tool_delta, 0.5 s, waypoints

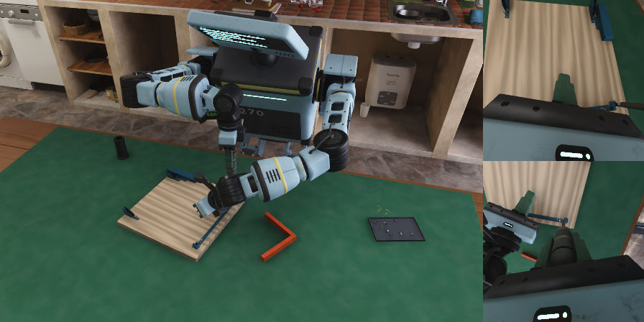R -44 702 932, -1 100 0, 10 0 99, 35. L -139 840 865, -49 73 47, 70 1 71, 0. Base. Camera 889, -1 60 80, 100 1 0

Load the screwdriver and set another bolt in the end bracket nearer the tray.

R500500503500500500490 L491496514497498502500 B500500500
